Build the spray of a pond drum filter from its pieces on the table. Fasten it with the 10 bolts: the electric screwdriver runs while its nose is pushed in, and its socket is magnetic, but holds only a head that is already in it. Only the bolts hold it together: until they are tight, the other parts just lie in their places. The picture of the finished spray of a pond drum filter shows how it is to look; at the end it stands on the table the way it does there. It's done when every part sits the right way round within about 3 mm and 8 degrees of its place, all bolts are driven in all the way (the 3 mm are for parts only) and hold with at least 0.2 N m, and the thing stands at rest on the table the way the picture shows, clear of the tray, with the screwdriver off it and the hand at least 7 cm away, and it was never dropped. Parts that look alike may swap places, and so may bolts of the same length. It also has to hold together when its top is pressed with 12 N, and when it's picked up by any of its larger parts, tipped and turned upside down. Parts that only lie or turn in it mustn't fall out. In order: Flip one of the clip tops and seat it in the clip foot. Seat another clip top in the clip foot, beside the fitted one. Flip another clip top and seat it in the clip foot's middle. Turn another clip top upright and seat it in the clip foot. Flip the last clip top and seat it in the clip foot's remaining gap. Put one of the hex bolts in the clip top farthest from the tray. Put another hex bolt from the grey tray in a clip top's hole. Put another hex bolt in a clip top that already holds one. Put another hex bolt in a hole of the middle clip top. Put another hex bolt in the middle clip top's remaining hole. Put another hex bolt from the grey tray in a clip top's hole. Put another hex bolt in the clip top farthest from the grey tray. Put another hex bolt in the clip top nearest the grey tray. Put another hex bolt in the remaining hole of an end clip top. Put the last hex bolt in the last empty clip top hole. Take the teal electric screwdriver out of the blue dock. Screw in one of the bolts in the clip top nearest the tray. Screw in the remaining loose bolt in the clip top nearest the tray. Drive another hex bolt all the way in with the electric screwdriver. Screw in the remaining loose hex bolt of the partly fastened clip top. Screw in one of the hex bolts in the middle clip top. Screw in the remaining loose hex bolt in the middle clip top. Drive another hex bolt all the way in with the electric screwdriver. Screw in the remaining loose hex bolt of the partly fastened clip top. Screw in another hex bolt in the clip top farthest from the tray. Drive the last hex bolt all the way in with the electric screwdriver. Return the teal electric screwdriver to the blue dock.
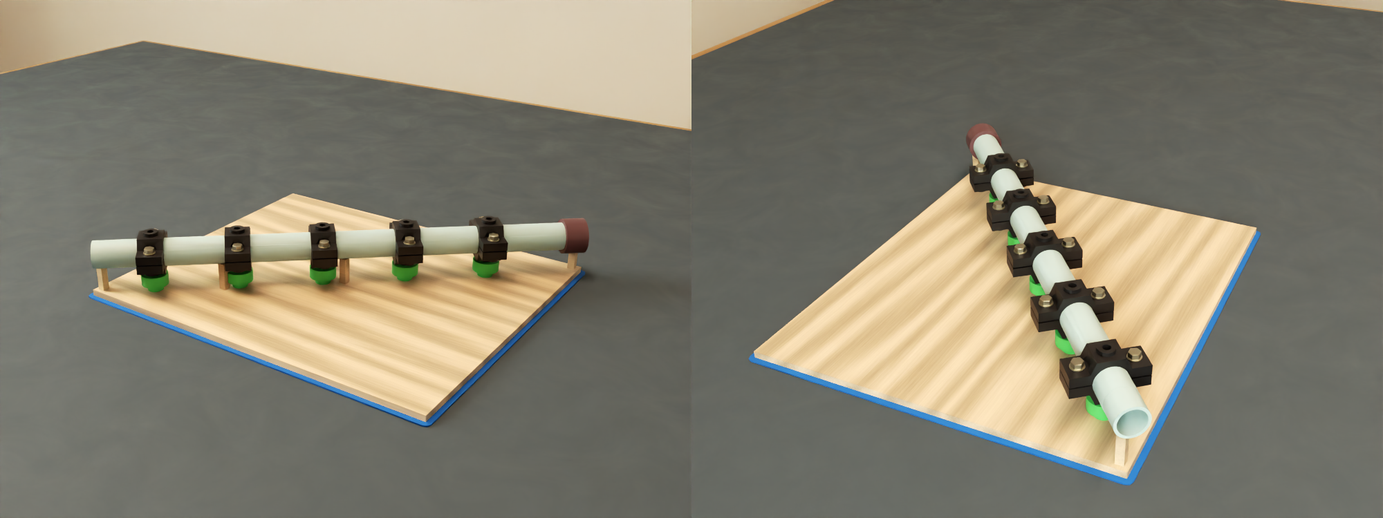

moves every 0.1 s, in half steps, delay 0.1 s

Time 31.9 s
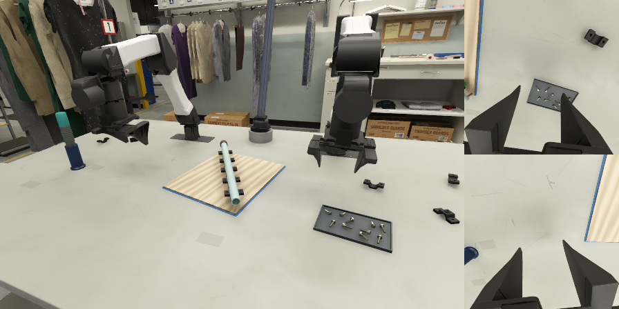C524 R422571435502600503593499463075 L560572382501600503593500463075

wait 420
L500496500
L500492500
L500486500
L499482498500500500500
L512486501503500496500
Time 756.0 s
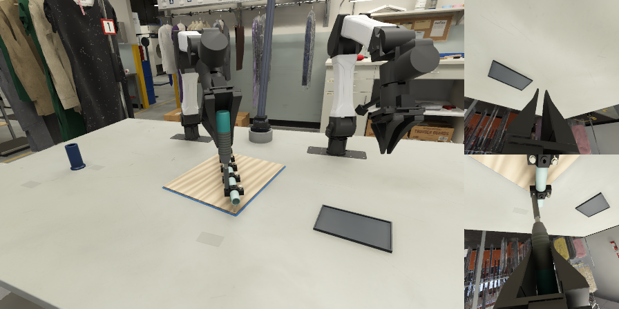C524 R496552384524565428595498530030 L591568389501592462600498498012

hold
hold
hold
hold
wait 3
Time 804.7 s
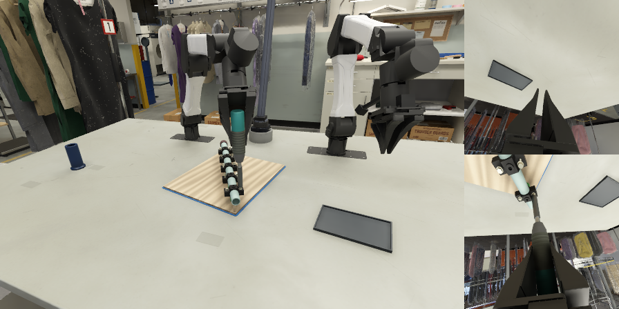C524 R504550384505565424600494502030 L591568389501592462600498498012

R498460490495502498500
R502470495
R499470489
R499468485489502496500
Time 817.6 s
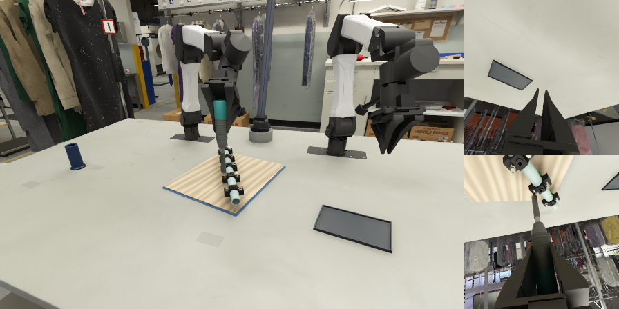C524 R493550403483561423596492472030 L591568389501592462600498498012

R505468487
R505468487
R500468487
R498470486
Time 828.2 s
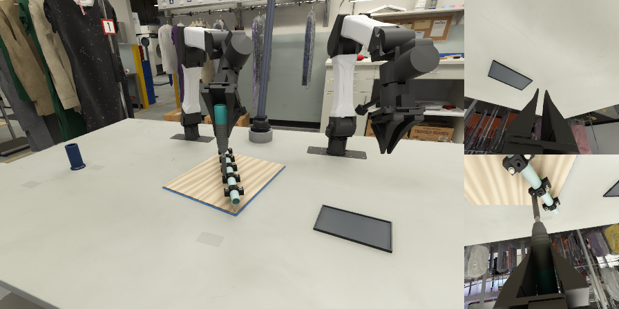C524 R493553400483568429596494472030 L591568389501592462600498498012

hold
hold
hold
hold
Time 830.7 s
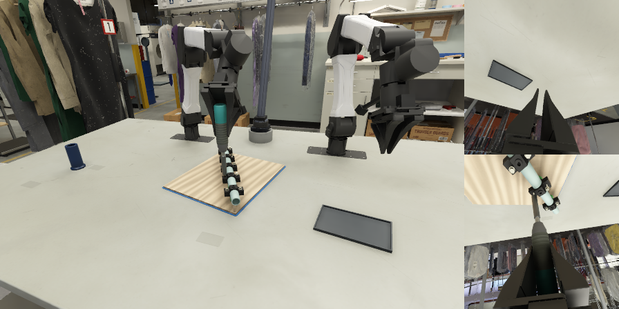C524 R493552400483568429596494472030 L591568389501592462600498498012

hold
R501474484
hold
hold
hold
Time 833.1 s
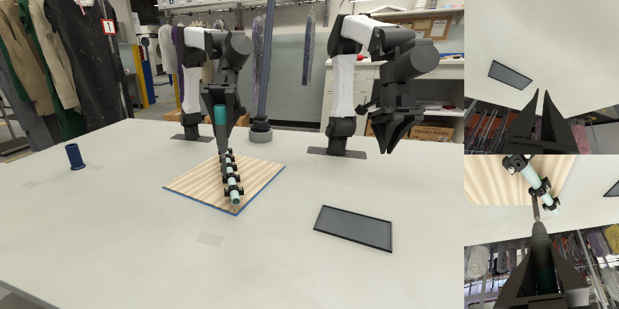C524 R493553399483569429596494472030 L591568389501592462600498498012

hold
hold
hold
hold
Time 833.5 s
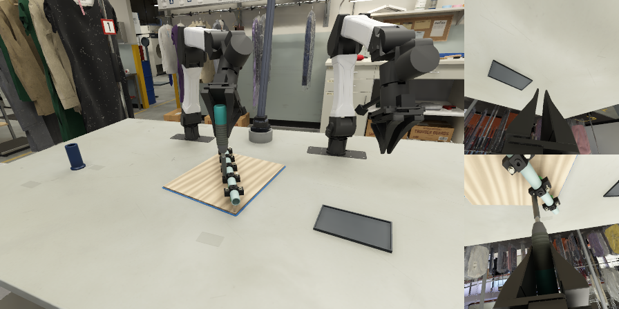C524 R493553399483569429596494472030 L591568389501592462600498498012

hold
hold
hold
hold
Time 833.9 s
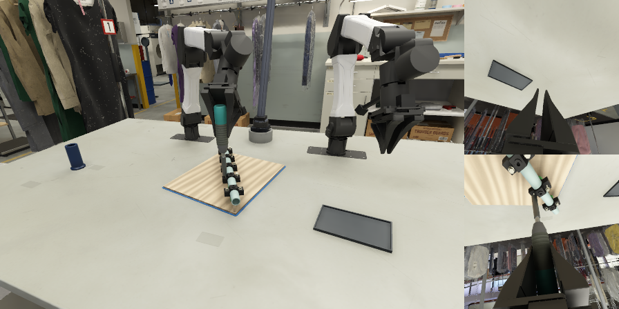C524 R493553399483569429596494472030 L591568389501592462600498498012

R504476489488502497500
R506482495491500500500
R501498502498500501500
R498516510506498504500
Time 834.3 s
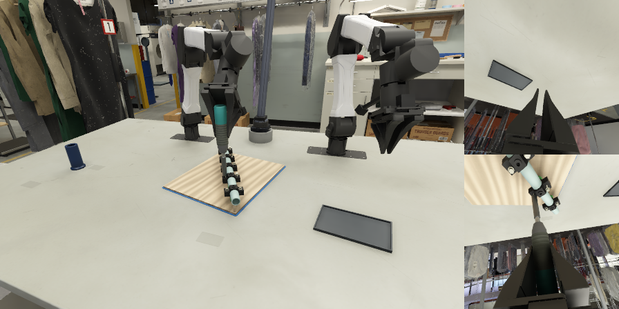C524 R494553400483568429596494472030 L591568389501592462600498498012

R494536520514498507500
R491558533522496509500
R488578545530496512500
R484594556538494515500
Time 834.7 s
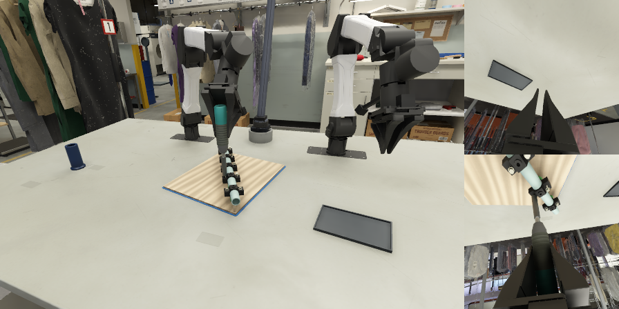C524 R494554400484569429596495473030 L591568389501592462600498498012

R481600562543494517500
R479606567546494518500
R480612571549494519500
R478616575551494520500
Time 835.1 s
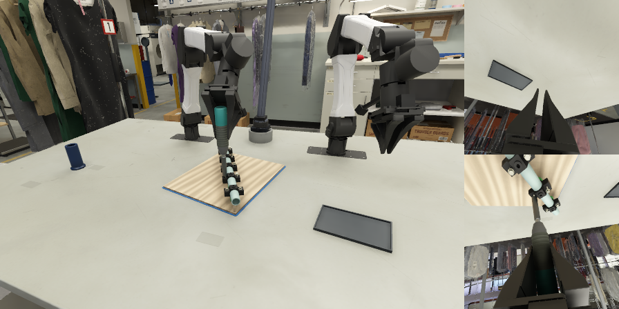C524 R494555400484569430596495473030 L591568389501592462600498498012

R477622579554492521500
R474626581556494520500
R474632585559492521500
R474636592561492522500
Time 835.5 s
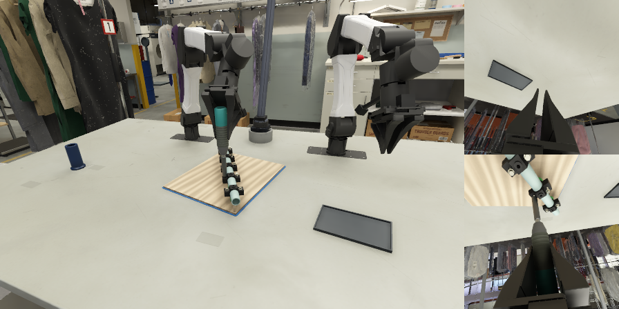C524 R494555400484570430596495473030 L591568389501592462600498498012

R474640594562492524500
R473642597
hold
hold
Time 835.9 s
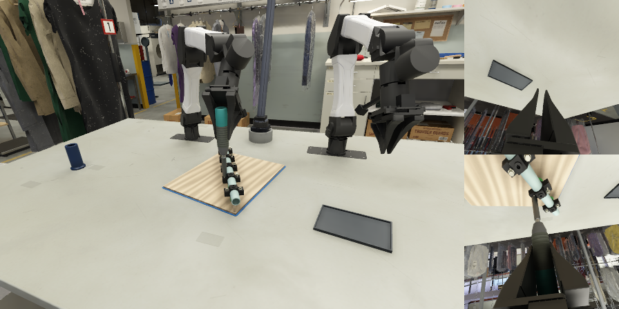C524 R495556401484569429596496474030 L591568389501592462600498498012

hold
R471642593566492522500
R471642593
R474642594566492522500
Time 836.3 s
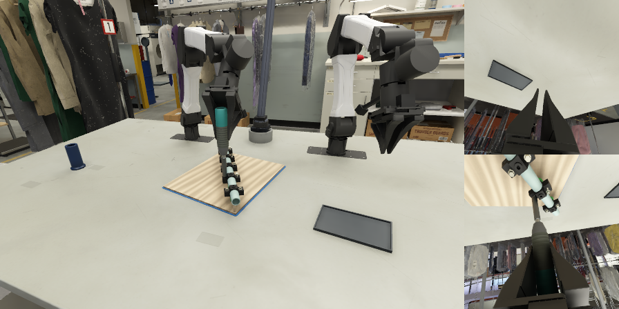C524 R494556401484569429596495473030 L591568389501592462600498498012

hold
hold
hold
R472642595
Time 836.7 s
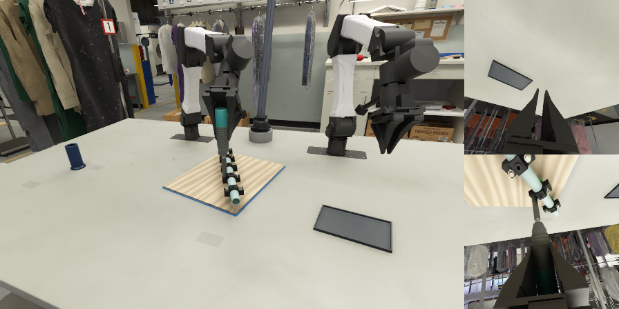C524 R494556401484569429596495473030 L591568389501592462600498498012

hold
R469642594
hold
hold
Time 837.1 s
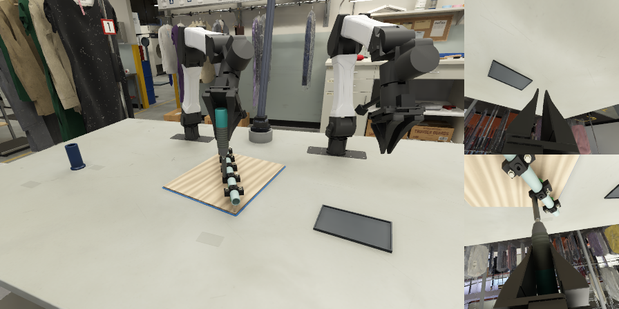C524 R494556400484569430596495473030 L591568389501592462600498498012

R472642595
R472642595
hold
hold
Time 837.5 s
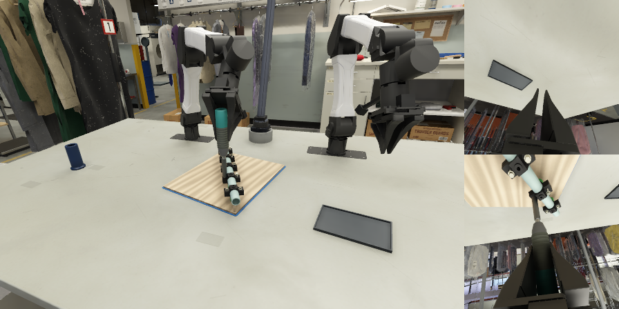C524 R494557401484569430596496473030 L591568389501592462600498498012

hold
hold
hold
hold
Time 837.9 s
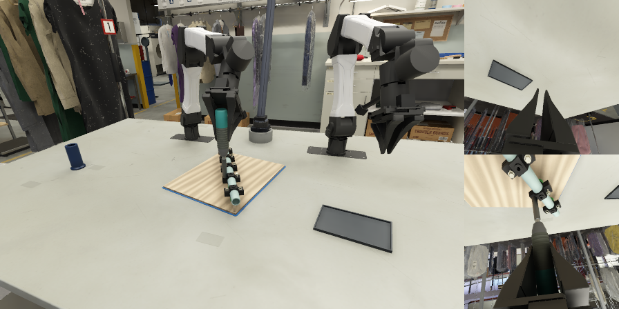C524 R494557401484569430596496473030 L591568389501592462600498498012

hold
hold
hold
hold
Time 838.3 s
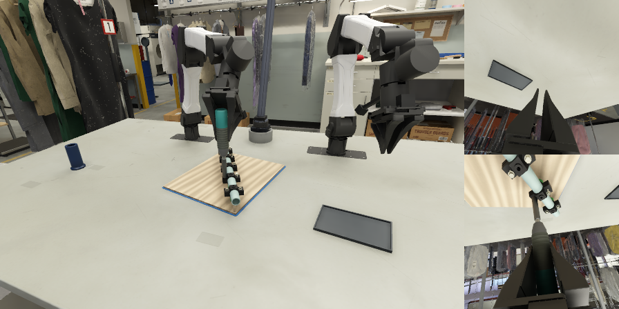C524 R494557401484569430596496473030 L591568389501592462600498498012

hold
hold
hold
R471638593
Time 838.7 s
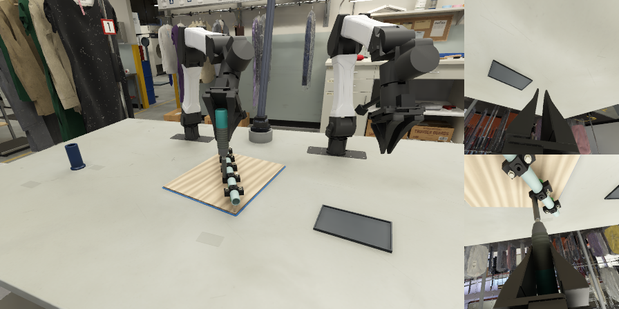C524 R494557401484569430596496473030 L591568389501592462600498498012

R477616577555494518500
R483588559540496514500
R487558539527498510500
R490530520516500506500
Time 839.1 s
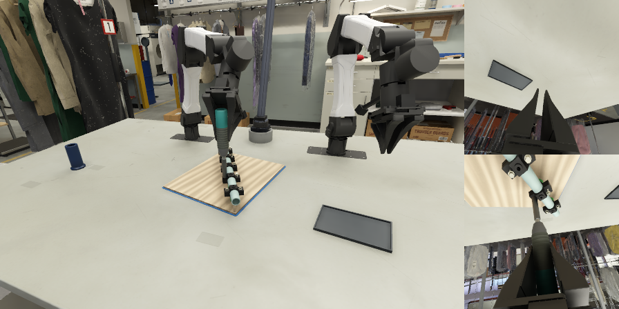C524 R495556400484568429596495473030 L591568389501592462600498498012

R497508508505500502500
R501484497497500499500
R500462487489502496500
R507440481483504492500
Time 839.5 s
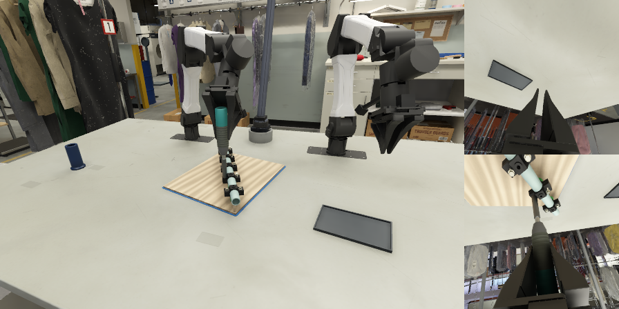C524 R493554400483567428596495472030 L591568389501592462600498498012

R506430480481504493500
R503428479
R502446486489502496500
R499464494495500498500
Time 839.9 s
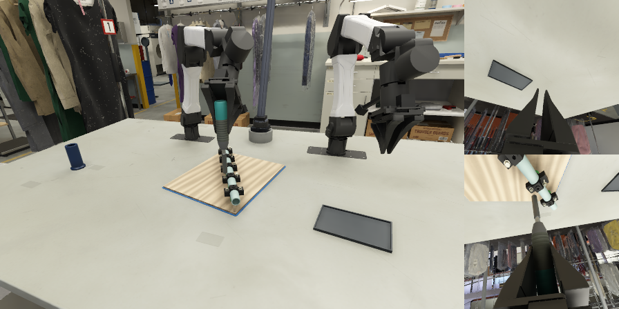C524 R494549399484565426596493472030 L591568389501592462600498498012

R502474495495500498500
hold
hold
hold
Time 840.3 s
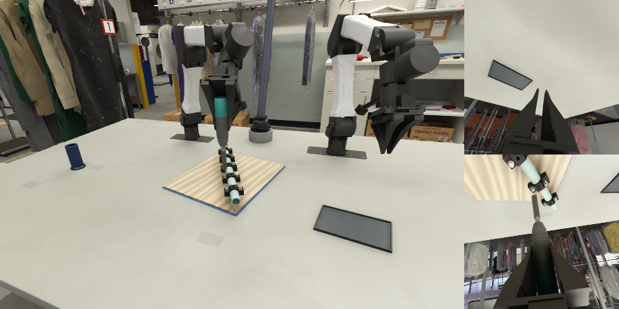C524 R494548400483568428596494473030 L591568389501592462600498498012

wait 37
R504470485489502496500
R509466478493506494500
R514464469497510493500
R521466464502514490500
R528474471507516490500
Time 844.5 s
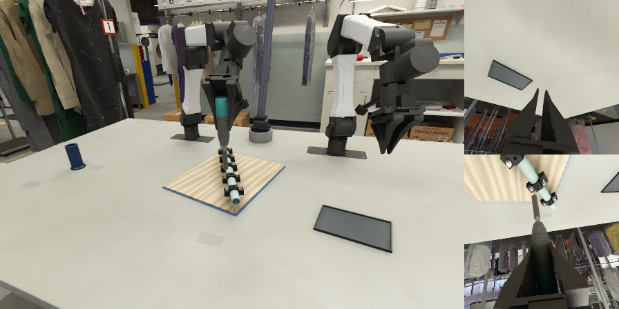C524 R494548399482569430595495471030 L591568389501592462600498498012

R523484478504516494500
R512492488501514497500
R508492494
R508486494
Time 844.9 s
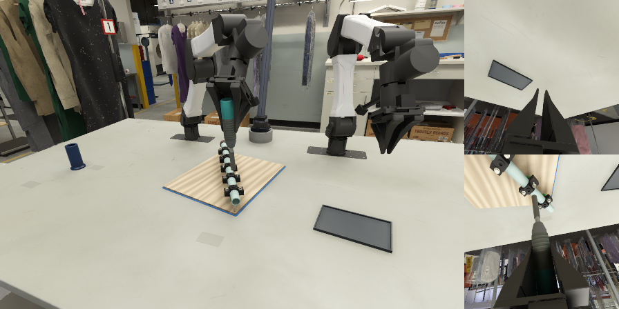C524 R499549395478576439592495460030 L591568389501592462600498498012

R507478492
R506480493
hold
hold
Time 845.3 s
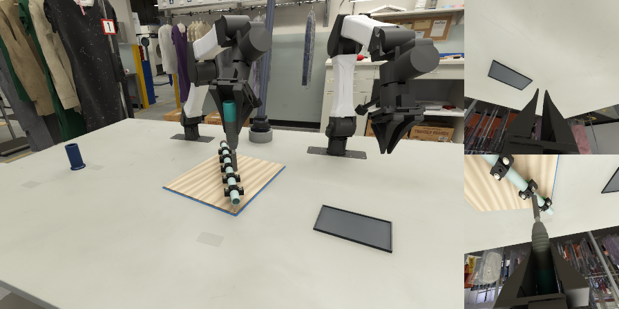C524 R500550396478577440591495460030 L591568389501592462600498498012

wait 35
R502476490
hold
R503478492
R506480493
R505480496
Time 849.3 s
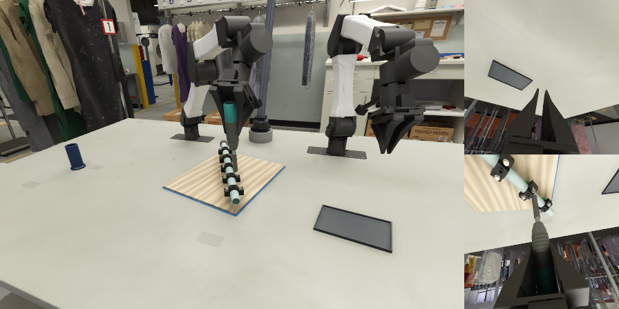C524 R501550396477577440591496460030 L591568389501592462600498498012

R504476494489502496500
R501472493
R501472493
R501474493
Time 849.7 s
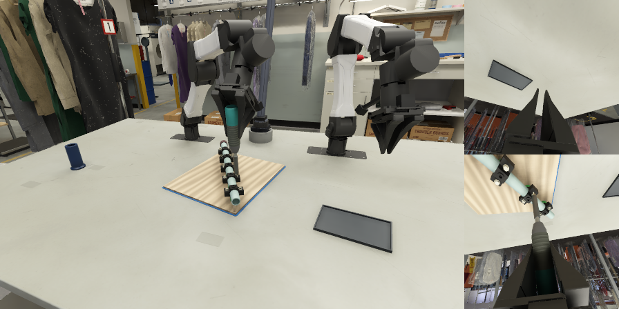C524 R501552396477577441591496459030 L592568389501592462600498498012

R503478492
hold
R501480493
hold
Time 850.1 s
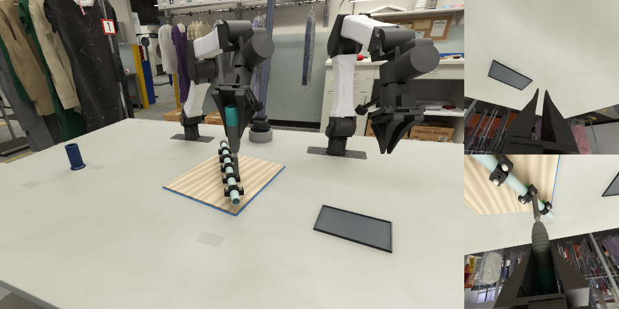C524 R501552396477577440591495459030 L591568389501592462600498498012

hold
hold
hold
hold
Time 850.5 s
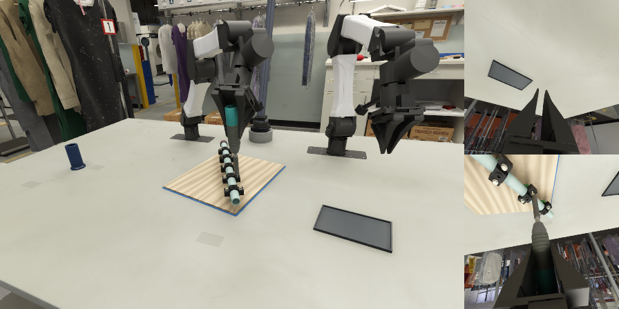C524 R501553396478577440591495459030 L591568389501592462600498498012

hold
hold
hold
hold
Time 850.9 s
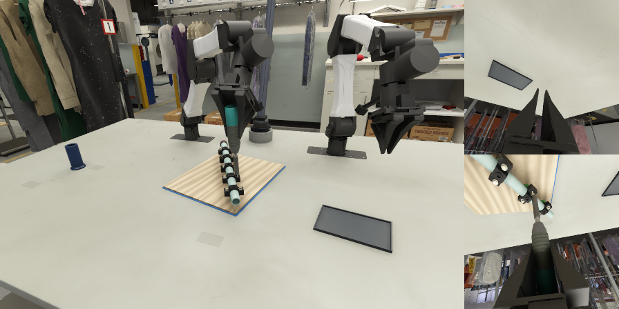C524 R501553396478577440591495459030 L591568389501592462600498498012

hold
hold
hold
hold
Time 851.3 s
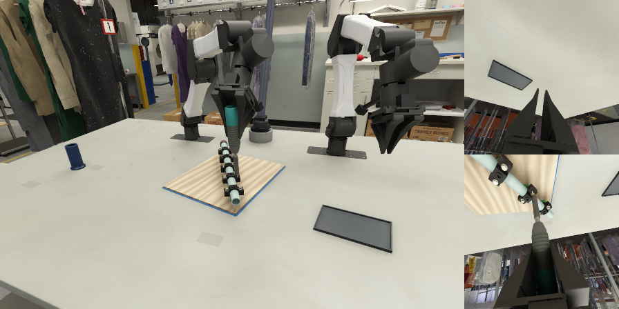C524 R501553396478577440591495459030 L591568389501592462600498498012

hold
hold
hold
hold
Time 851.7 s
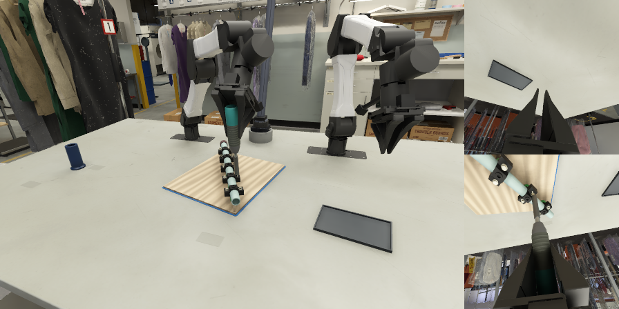C524 R501553396478577440591495459030 L591568389501592462600498498012

hold
hold
hold
hold
hold
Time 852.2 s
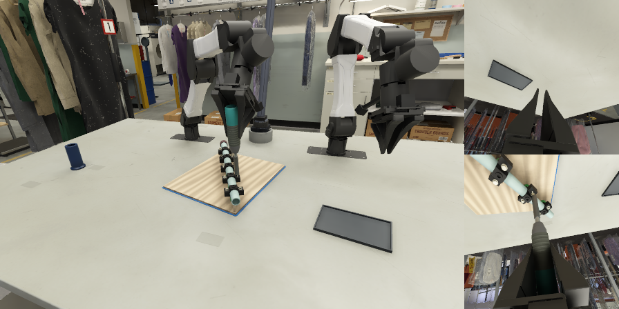C524 R501553396478577440591495460030 L591568389501592462600498498012

hold
hold
hold
hold
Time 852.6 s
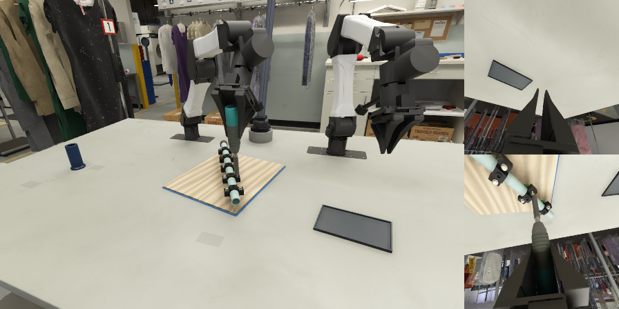C524 R501553396478577440591495460030 L591568389501592462600498498012

hold
R501476493
R498472492
R497466488490502498500
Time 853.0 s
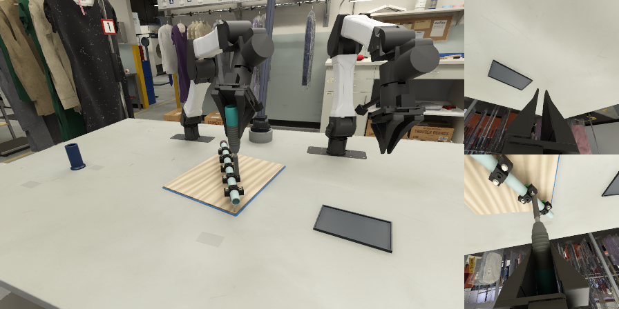C524 R501553396477577440591495459030 L591568389501592462600498498012

R494458487488502499500
R488456488487502500500
R491464491
R502474495
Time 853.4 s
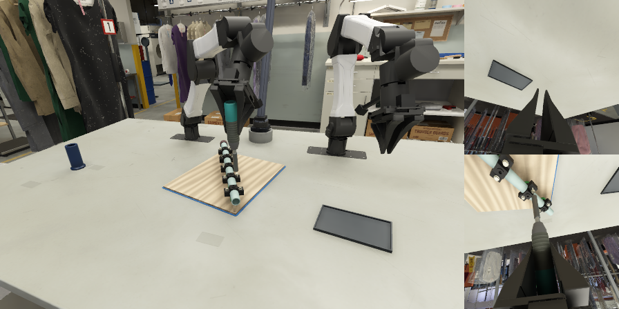C524 R500550396477576439591495459030 L591568389501592462600498498012

R504476494
R501476493
R503472492488502497500
hold
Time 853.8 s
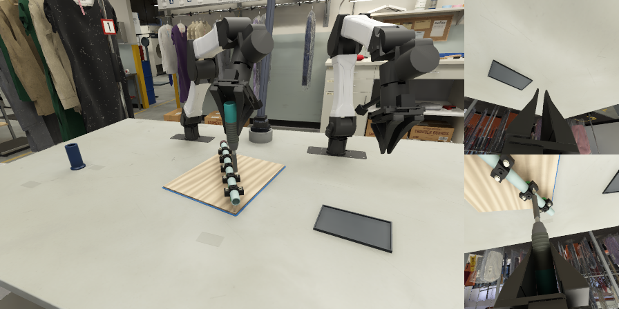C524 R501551396476576440591496459030 L592568389501592462600498498012

hold
hold
hold
hold
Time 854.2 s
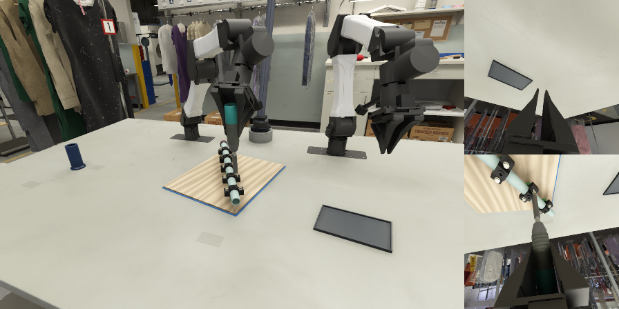C524 R501551396476576440591496459030 L591568389501592462600498498012

hold
hold
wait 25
R503468492
R504472494
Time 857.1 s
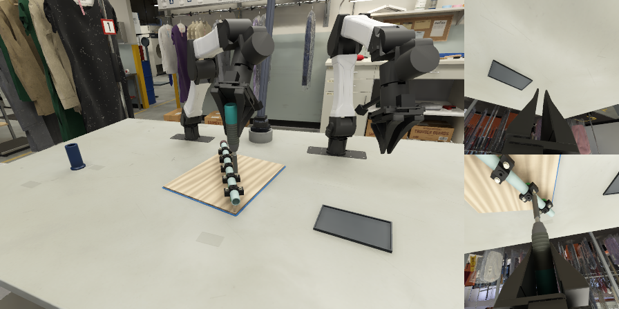C524 R501551396476576440591496459030 L591568389501592462600498498012

R504474494
hold
R501470493
R499472494
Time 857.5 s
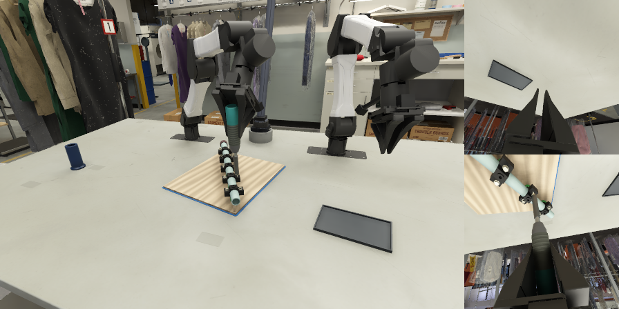C524 R501552397477576439591496459030 L591568389501592462600498498012

R501474493
R500476491
hold
R502476495
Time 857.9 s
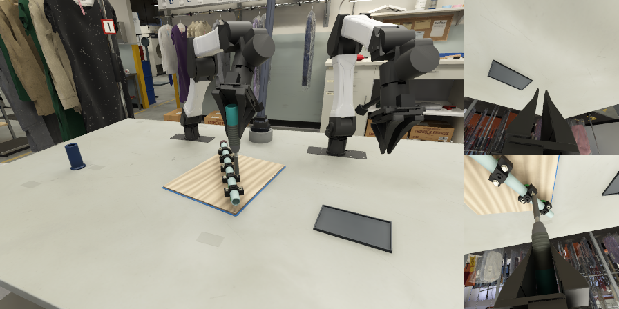C524 R501552397477575439591495459030 L591568389501592462600498498012

hold
hold
hold
hold
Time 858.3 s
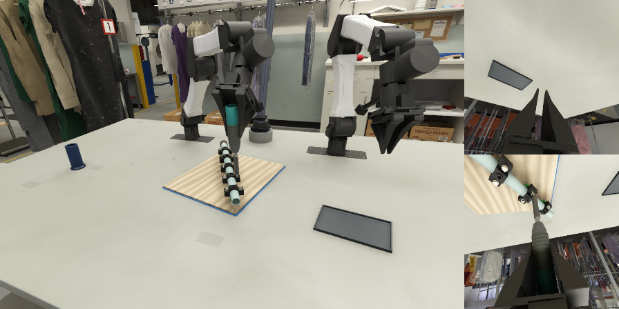C524 R501552397477575439591495459030 L591568389501592462600498498012

hold
hold
hold
hold
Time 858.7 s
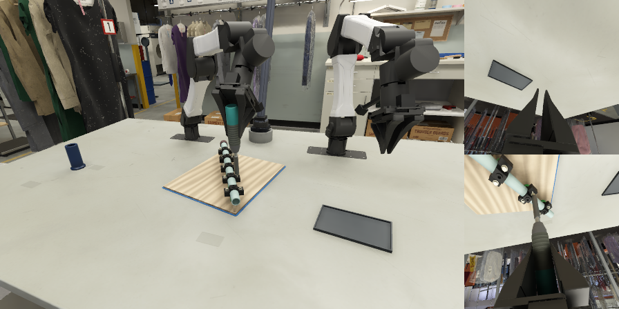C524 R501552397477575439591495459030 L591568389501592462600498498012

hold
hold
hold
hold
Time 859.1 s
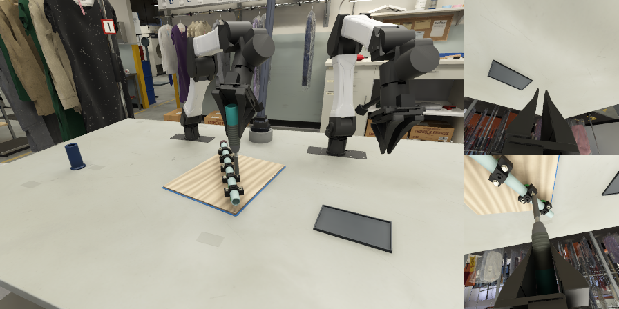C524 R501552397477575439591495459030 L591568389501592462600498498012

hold
hold
hold
hold
